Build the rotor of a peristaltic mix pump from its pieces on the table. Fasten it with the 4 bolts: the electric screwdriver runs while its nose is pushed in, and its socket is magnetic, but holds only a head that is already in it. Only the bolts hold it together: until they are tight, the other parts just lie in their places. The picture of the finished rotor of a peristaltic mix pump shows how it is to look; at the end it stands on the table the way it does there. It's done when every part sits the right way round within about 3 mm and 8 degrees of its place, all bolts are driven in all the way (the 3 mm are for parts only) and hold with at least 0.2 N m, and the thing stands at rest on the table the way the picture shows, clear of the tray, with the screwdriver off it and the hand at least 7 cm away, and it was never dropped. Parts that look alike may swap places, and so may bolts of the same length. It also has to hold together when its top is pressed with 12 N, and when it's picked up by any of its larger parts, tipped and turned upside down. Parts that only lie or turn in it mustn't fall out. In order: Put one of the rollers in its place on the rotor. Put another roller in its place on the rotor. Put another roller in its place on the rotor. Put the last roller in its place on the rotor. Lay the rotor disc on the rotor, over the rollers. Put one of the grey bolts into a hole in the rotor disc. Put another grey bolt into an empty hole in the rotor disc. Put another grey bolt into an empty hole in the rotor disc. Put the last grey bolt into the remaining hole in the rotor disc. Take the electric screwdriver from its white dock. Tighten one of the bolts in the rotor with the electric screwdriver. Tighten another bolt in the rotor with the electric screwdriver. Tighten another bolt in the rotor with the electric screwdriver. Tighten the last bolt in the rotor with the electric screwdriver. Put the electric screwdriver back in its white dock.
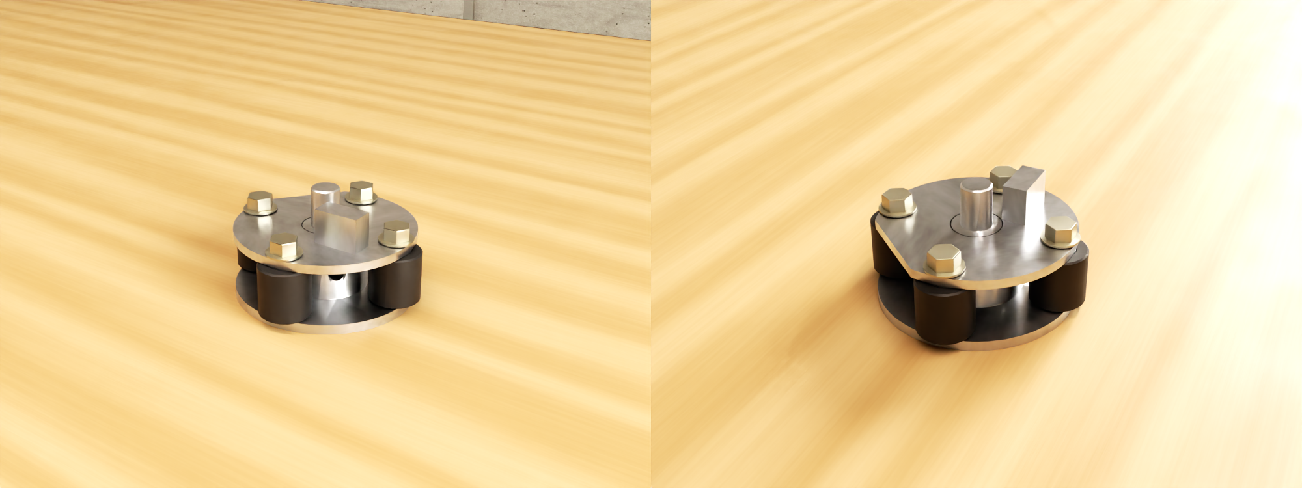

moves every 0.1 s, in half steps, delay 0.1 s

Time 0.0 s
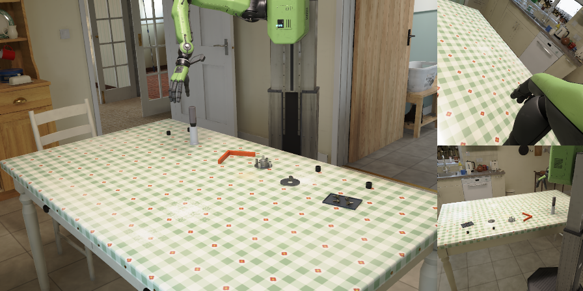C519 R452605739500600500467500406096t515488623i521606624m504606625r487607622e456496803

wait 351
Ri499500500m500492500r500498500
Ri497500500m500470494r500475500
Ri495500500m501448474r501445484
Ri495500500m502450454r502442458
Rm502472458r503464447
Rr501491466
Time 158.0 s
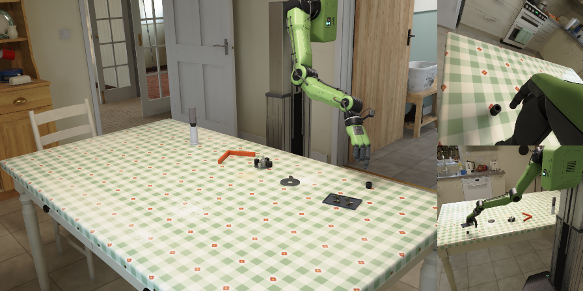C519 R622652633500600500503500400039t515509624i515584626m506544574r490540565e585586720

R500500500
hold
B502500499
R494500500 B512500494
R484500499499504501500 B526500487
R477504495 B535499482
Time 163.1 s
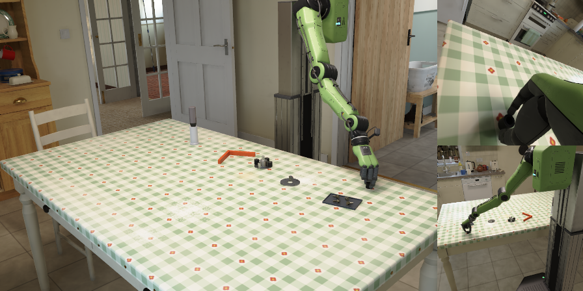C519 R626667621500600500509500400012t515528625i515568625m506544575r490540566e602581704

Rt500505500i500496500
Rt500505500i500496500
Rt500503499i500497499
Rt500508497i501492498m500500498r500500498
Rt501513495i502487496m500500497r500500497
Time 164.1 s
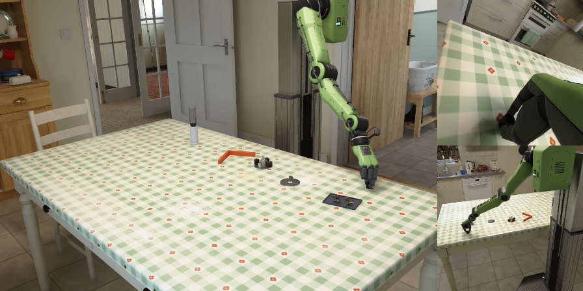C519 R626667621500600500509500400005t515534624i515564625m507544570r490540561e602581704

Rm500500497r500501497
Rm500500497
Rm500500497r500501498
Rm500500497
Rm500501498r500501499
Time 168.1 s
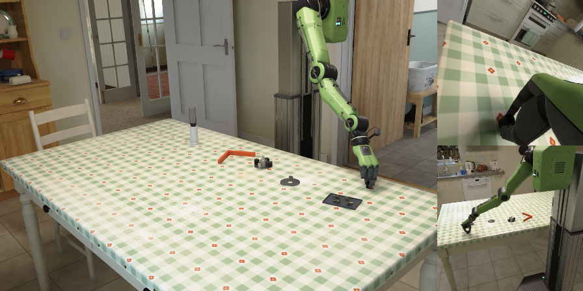C519 R626667621500600500509500400006t515533624i515564625m507545562r490543556e602581704

Rt502513496
hold
hold
hold
hold
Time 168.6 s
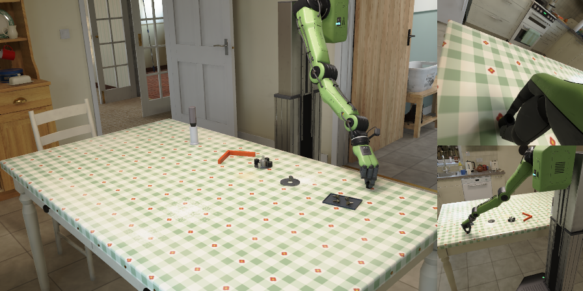C519 R626667621500600500509500400006t515533624i515564625m507545562r490543556e602581704

hold
hold
hold
hold
Rt501513496
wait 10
R501492499
R503484500500502500500
R500472500500504500500
R496464499497504500500
R482460496490500499500
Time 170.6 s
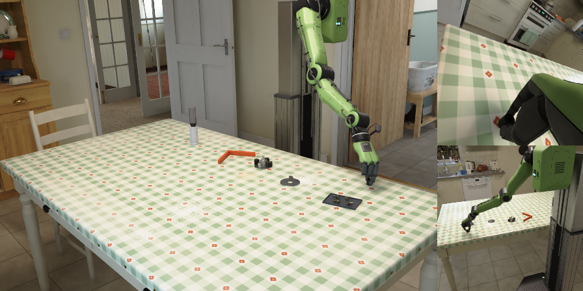C519 R626662620500600499507499400006t515533624i515564625m507545562r490543556e597584707

R466462495482496499500
R449470498476490499500
R435482504470484499500
R424492516469480498500
R419498525470478497500
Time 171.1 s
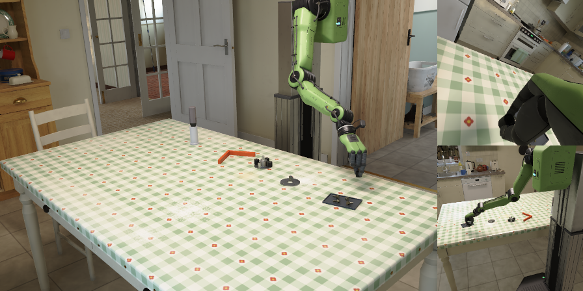C519 R613655620501598479515479403006t515533624i515564625m507545562r490543556e581588715

R412502535474474495500
R408502545477472495500t500513496
R407502552483472498500
R407502555489472497500
R409502557493472499500
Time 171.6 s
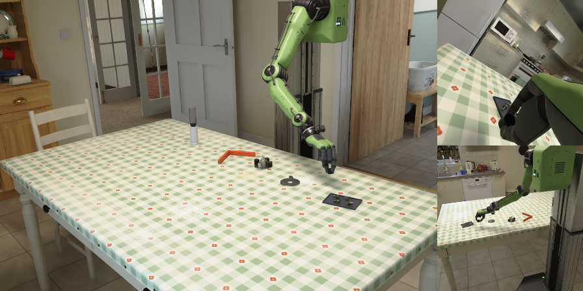C519 R589655630512591461537460416006t515533624i515564625m507545562r490543556e555584726

R411502562497474500500
R414500564501474501500
R415498566503476503500t502513497
R418498569506476503500
R421498568506478503500t502514496
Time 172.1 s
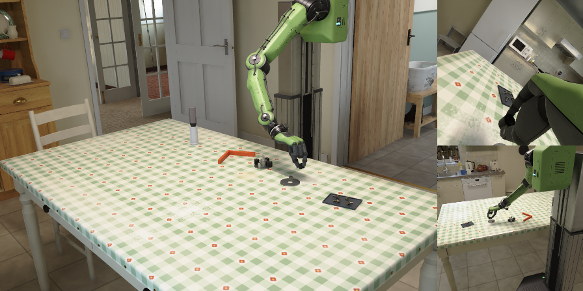C519 R566655647520591465556460428006t515533624i515563625m507545562r490543556e537572731

R423498570507480504500
R425496573509480505500
R425492573509480505500
R427490571510482504500
R430492571510484507500
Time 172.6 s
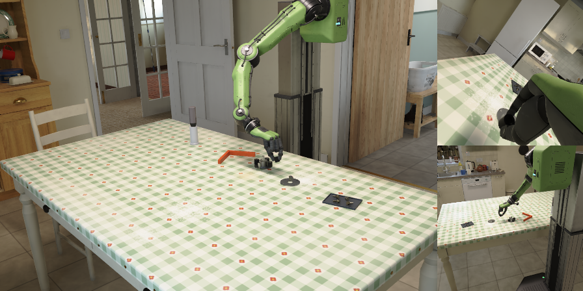C519 R545654666522594475571467438006t515533625i515564625m507545562r490543556e527562734

R435494571510488507500
R451498558507492504500
R467502540504496504500
R485502522
R496500507501498501500
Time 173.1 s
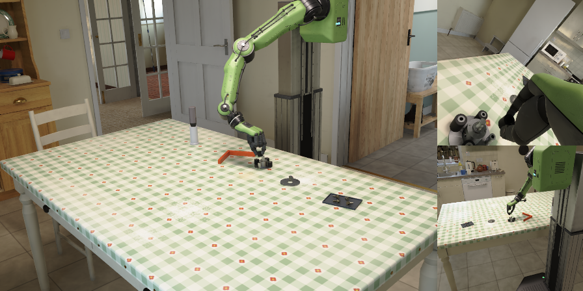C519 R531654681520597483577474442006t515533625i515564625m507545562r490543556e523557738

hold
hold
R500500500
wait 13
Rt502514496
hold
hold
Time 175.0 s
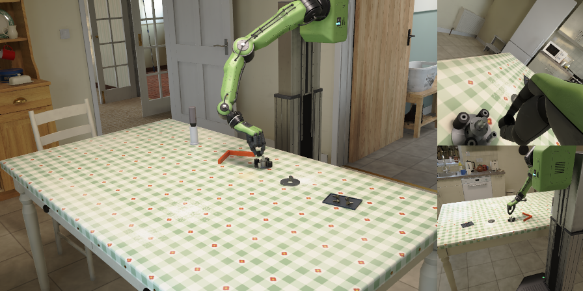C519 R531654682519597483578475442006t515533625i515564625m507545562r490543556e522556738

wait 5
Ri502487496
R500504500500504500500
R500510500503508500500
R499516501506514500500
R499522501506518500500
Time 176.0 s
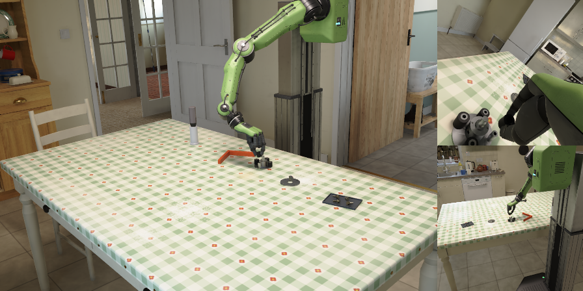C519 R531655682519597484575475439006t515533625i515564625m507545562r490543556e523558739

R497522503504516501500
R499516501504512501500
R500510500504508501500
R500504500501504501500
hold
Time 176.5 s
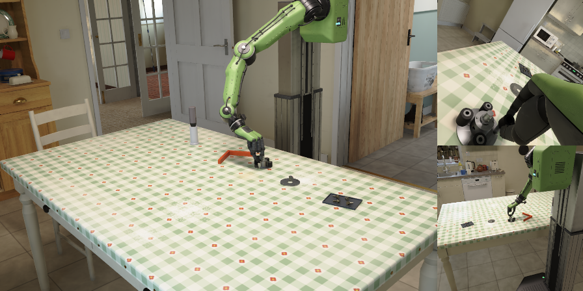C519 R530659682517598486568478430006t515533625i515564625m507545562r490543556e524560740

R500500500
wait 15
R501500501
R501504501500502500500
R501506501501504499500
R500506500501506499500
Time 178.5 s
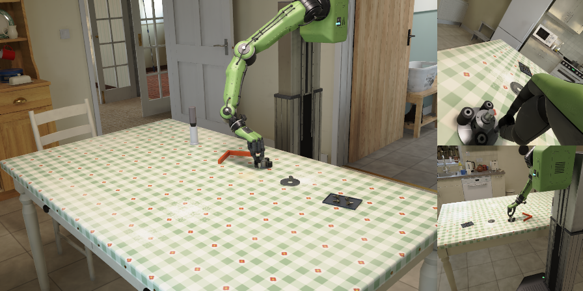C519 R530660682516598486567479429006t515533625i515564625m507545562r490543556e524560741

R500506500
R501504499500502500500
R503502497500502500500
R504502498
R506502497503502503500
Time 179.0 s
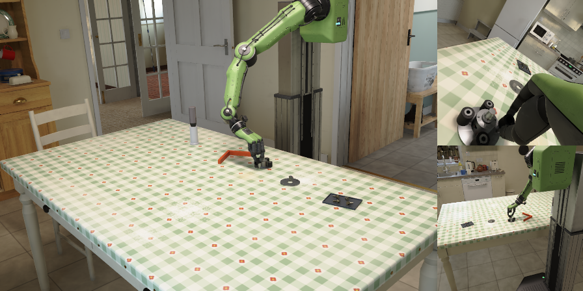C519 R531661682516598486564479427006t515533625i515564625m507545562r490543556e525562741

R504500496504502507500
R503500497507502510500
R503500500509504511500
R504500498510506510500
R501502499507508510500
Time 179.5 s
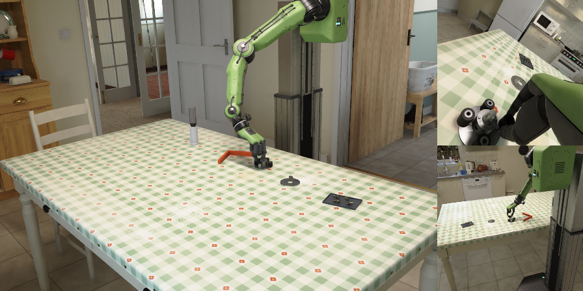C519 R531662682509599491564488424006t515533625i515564625m507545562r490543556e523558740

R501502499506508508500
R501502499507508507500
R503502500506510506500
R503502500506508506500
R500502500503506506500
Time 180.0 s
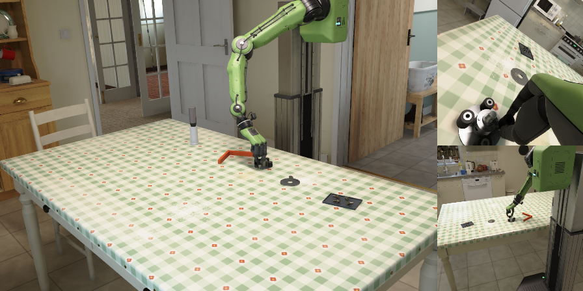C519 R532662681502600497557497418006t515533625i515564625m507545562r490543556e521555739

R500500500
Rt501514495
hold
hold
hold
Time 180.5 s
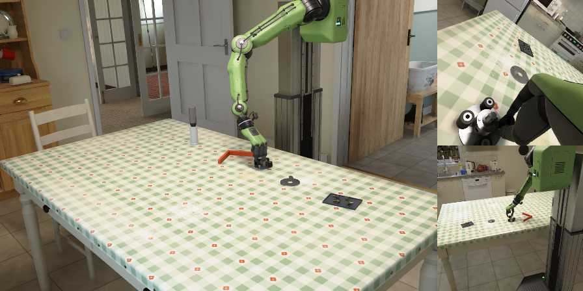C519 R532663681500600498556499417006t515533624i515564625m507545562r490543556e521554739

hold
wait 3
R500502500501502499500
R500504500500506497500
R500506500500508497500
R500506500501508499500
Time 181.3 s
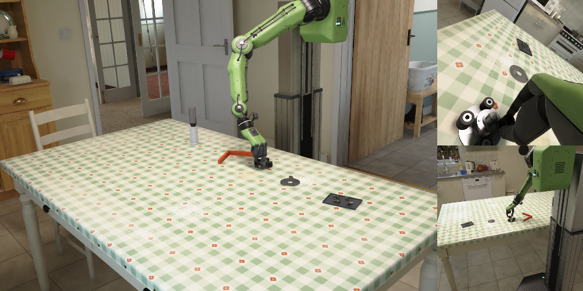C519 R532663681501600498554498416006t515533624i515564625m507545562r490543556e521555739

R500506500501508499500
R500508500500506500500
R500508500500506500500
R501508501500506500500
R501508501500506500500
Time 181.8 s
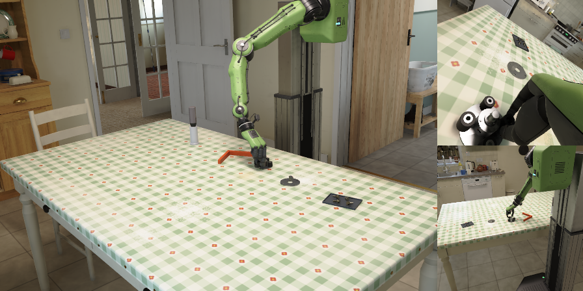C519 R532665681502600499548498412006t515533624i515564625m507545562r490543556e522557741

R500508500500506500500
R500506500500506500500
hold
hold
hold
hold
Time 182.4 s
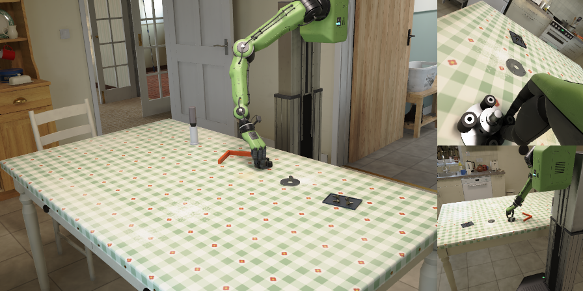C519 R532667681502600499544498410006t515533624i515564625m507545562r490543556e523559742

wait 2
Rt502514496
Rt502513496
Rt501506498i501494498
Rt499500500i500501500
Rt500499500i500502500
Rt500497500i500503500
Rt500496500i500503500
Ri500503500
Rt500496500i500501500m500499505r500498504
Rt500497500m500499506r500497506
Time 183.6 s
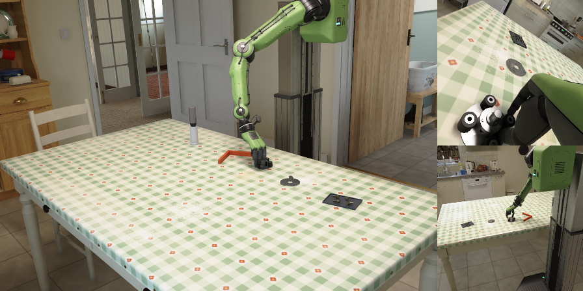C519 R532667681502600499544498410014t514528624i515569625m507545562r490543556e523559742

Rm500500506r500497507
Rt501498500m499500506r500499506
Rm499500502
Rm500500502r500501502
Rm500500502
Rr500500501
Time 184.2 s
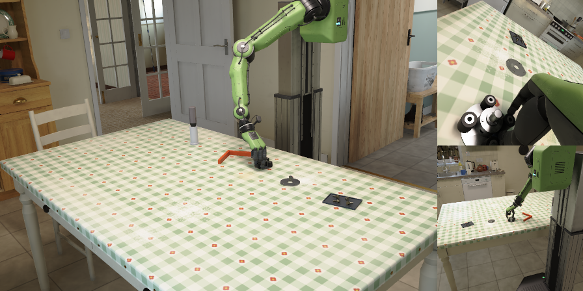C519 R532667681502600499544498410017t515525624i515569625m506544572r490540565e523559742

Rm500500502
Rm500500502
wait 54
R500496500500496500500
R499488501500490500500
R500480500500484500500
R500474500500480500500
